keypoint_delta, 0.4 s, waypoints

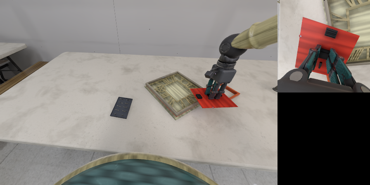R 384 379 378, 8 99 -14, 2 13 99, 28. Base. Head 6 44. Camera 1263, 0 70 71, 100 0 0

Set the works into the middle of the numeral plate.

R473500530505506538484498478 B500500500
